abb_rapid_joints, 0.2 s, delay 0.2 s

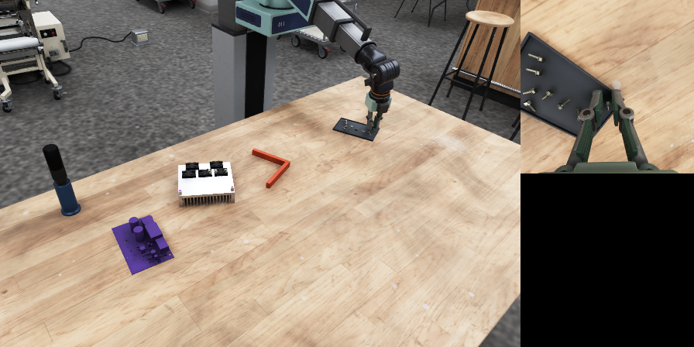R joints 10 75 110 110 12 -84 14, 672 -70 22, -11 22 -97, 45 88 15, 13. Torso joints 685. Base. Camera 1339 -1187 723, -59 52 -61, 64 77 4
MoveAbsJ [10.5,75.2,110.2,110.1,11.9,-84.0,13.8], vmax, fine, tool0;
g_MoveTo 13.3;
Set_torso [685.0];
Set_base [0.0,0.0,0.0];

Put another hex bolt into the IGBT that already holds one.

g_MoveTo 0.3;
